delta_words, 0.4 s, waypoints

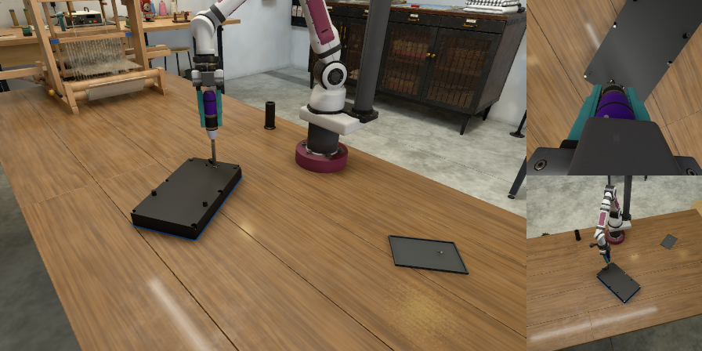R -139 355 871, 4 98 -21, -99 0 -17, 34. Camera 538, 1 52 86, 100 -1 0

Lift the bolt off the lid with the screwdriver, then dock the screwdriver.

R left 2 cw 22 close 34
